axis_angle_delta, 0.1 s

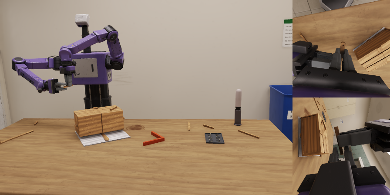R 483 -17 1034, 34 94 0, 0 0 100, 21. L 454 4 1045, 0 0 -100, 34 94 0, 11. Base. Camera 2128 773 1324, -97 -15 -21, -14 99 -4

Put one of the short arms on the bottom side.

right position: -0.4 -1.0 0.1; rotation: -0.79 -0.61 0.05 0.2
left position: 0.0 0.0 0.0; rotation: -0.38 -0.86 -0.35 0.1; gripper: 0.0
